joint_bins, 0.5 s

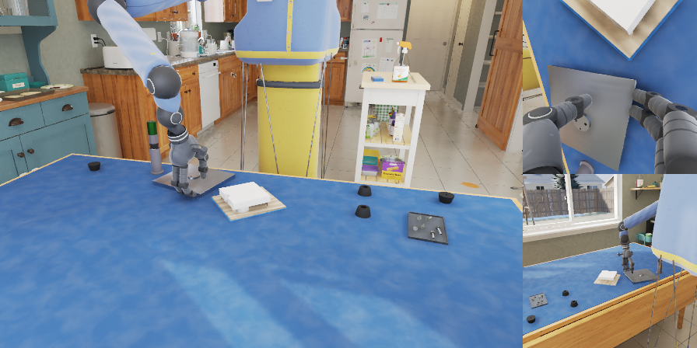R joints 77 28 -111 84 -70 11 158, 682 -148 36, -35 8 -93, 91 -20 -36, 64, tips 0 -42 176, 15 45 178, -15 44 178. Torso joints 860. Base. Camera 1707 360 522, -89 -25 -38, -27 96 0

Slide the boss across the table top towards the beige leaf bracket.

130 130 129 130 129 123 132 105 128 126 128 128 129 128 128 129 128 128 128 128 128
